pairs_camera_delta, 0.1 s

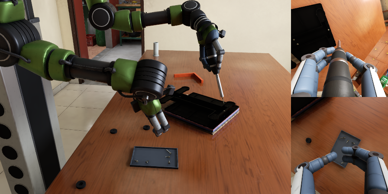R 35 95 741, 26 75 61, 45 47 -76, 10, tips 0 -14 130, 12 13 131, -12 13 131. L 251 -112 881, 23 97 2, 35 -6 -93, 20, tips 0 19 145, 12 -19 146, -12 -16 145. Base. Camera 511, -2 -91 -42

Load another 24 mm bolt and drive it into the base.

R: position x=-29 y=+16 z=-5 rotation rx=-10.4 ry=-0.3 rz=+13.4 grip=-1 thumb thumb_x=+0 thumb_y=+0 thumb_z=+0 index index_x=+0 index_y=+0 index_z=+0 middle middle_x=+0 middle_y=+0 middle_z=+0 | L: position x=+54 y=-11 z=+21 rotation rx=+13.2 ry=-5.1 rz=+6.0 grip=-15 thumb thumb_x=+0 thumb_y=-32 thumb_z=-16 index index_x=+0 index_y=+27 index_z=-13 middle middle_x=+0 middle_y=+23 middle_z=-11 | base forward=+0 left=+0 turn_left=+0.0
